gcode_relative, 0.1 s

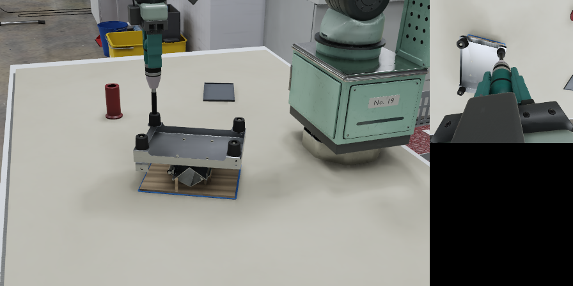R 464 -52 251, 1 0 -100, 0 -100 0, 35. Camera 674 1009 591, -28 -85 -45, -95 31 2

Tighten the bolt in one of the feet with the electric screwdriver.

G91 G1 X0.0 Y0.0 Z0.0 A0.0 B0.0 C0.0 S0.4
